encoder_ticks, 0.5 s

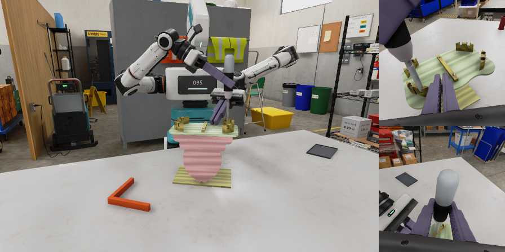R joints 94 18 -56 70 -78 72 -22, 580 62 329, 21 80 -55, 97 -26 -1, 32. L joints 125 35 -121 117 -136 34 83, 568 13 195, 72 -50 -49, -57 -82 0, 4. Torso joints 211. Base. Camera 1388 -146 409, -96 8 -27, 8 100 0
3117,2257,1408,2845,1164,2864,1801,32,3468,2444,669,3383,505,2431,2989,4,211,0,0,2048

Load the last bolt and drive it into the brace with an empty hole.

3106,2261,1405,2851,1162,2859,1797,0,3467,2440,663,3379,515,2427,2984,7,211,0,0,2048
